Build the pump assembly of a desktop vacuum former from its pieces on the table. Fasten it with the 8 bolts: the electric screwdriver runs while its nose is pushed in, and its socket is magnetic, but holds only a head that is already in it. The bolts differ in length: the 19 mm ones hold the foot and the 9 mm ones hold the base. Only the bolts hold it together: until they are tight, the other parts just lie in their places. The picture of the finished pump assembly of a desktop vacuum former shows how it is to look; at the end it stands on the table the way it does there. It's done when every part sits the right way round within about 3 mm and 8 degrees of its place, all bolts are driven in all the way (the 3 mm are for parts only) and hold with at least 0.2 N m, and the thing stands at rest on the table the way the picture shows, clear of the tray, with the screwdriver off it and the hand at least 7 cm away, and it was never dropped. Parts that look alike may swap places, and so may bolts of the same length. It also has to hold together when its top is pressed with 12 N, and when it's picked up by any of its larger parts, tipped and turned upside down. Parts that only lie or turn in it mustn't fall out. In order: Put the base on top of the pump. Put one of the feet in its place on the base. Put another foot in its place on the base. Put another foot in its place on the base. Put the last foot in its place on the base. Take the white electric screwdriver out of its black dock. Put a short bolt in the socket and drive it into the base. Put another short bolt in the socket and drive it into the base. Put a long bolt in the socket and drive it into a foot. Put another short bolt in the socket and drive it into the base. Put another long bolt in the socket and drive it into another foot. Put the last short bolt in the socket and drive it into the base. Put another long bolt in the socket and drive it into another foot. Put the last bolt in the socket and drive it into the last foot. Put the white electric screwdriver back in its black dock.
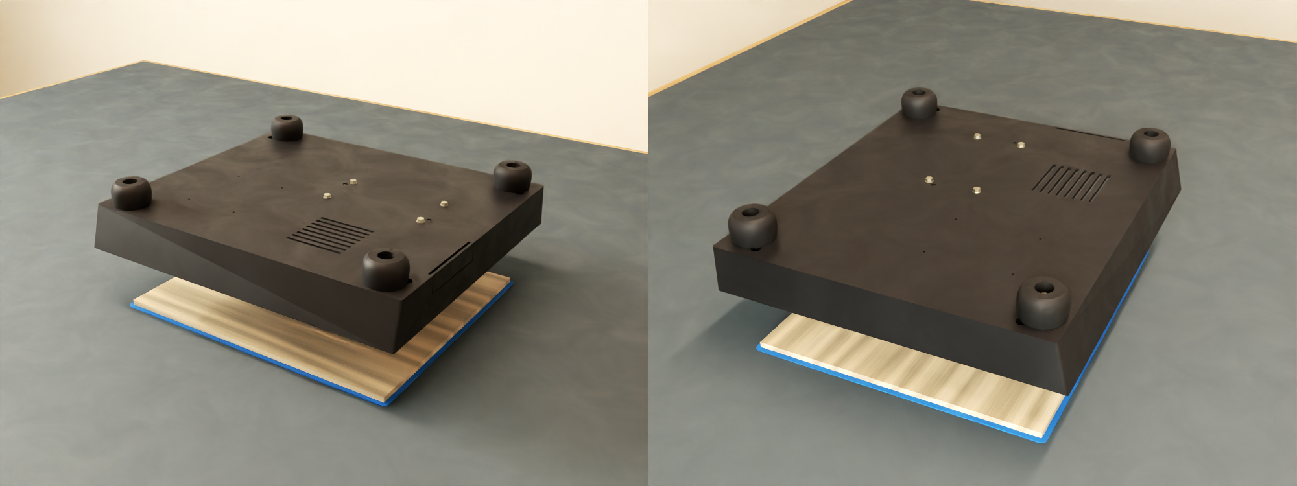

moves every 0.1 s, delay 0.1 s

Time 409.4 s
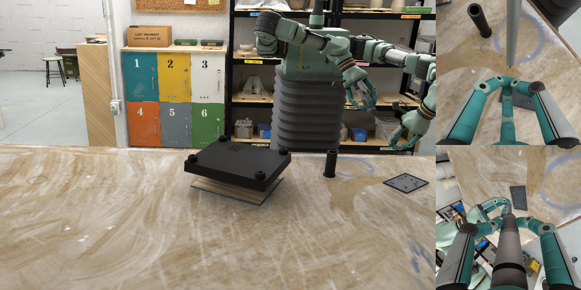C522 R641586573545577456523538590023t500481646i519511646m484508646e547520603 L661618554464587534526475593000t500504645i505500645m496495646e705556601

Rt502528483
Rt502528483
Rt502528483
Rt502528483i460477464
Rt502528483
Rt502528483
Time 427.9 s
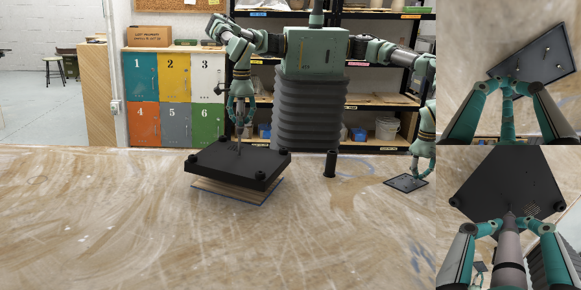C522 R521598553502600498513502599023t500481646i519511646m484508646e501524623 L690650556499600499412499452000t500503645i505498645m495495646e723560612

Rt502527484 L500479501
Rt502527484 L501486501
Rt502527484
Rt502527484i460476463
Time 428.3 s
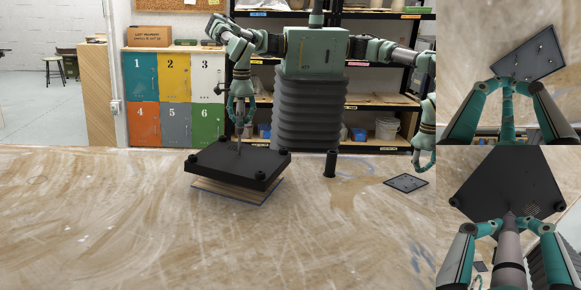C522 R521598553502600498513502599023t500481646i519511646m484508646e501524623 L690643556499600499412499452000t500503645i505498645m495495646e724556613

Rt502527484
Rt502527484
Rt502527484
Rt502527484
Rt502527484
Rt502527484
Rt502527484
Rt502527484
Rt502527484
Rt502527484
Rt502527484
Rt502527484
Rt502527484
Rt502527484
Rt502527484
Rt502527484m535486474
Rt502527484
R500500501t502527484
R500505501t502527484
R500511502t502527484
R500515502t502527484
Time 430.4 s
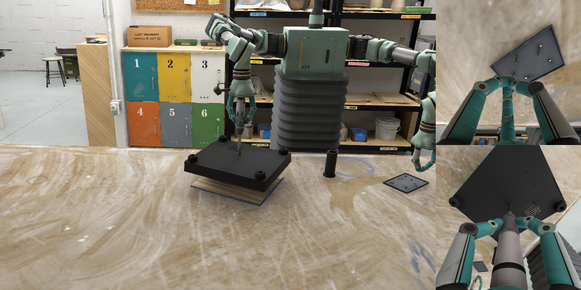C522 R521598553502600498513502599023t500481646i519511646m484508646e501524623 L691642556499600499412499452000t500503645i505498645m495495646e724556613

R500517502t502527484
R500519502t502527484
R499521502t500529481i461478468m537479468
R498523501
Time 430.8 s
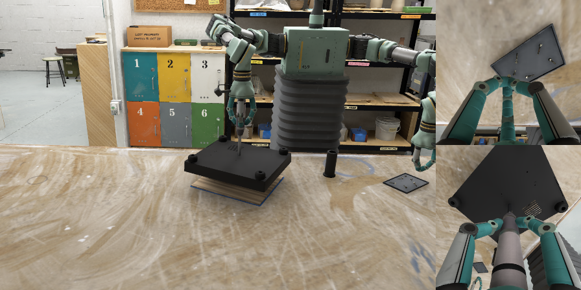C522 R522599553501600497513503599023t500481645i519511646m484509646e502525622 L691642556499600499412499452000t500503645i505498645m495495646e724556612

R498523501
L498499499
hold
R497523503
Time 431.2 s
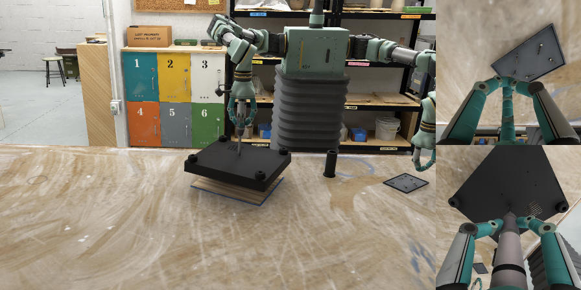C522 R522599553501600497513503599023t500482645i520511646m484508646e502526621 L691642556499600499412499452000t500503645i505498645m495495646e724556612

hold
hold
hold
hold
